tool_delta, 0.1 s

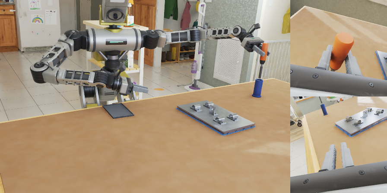R 21 448 1344, 96 23 13, 13 1 -99, 14. L 625 290 1539, 47 38 -79, -86 0 -51, 30. Base. Camera 1285, 2 34 94, 100 -4 0

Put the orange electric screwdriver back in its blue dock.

R500500500 L495498501500500500490 B500500500
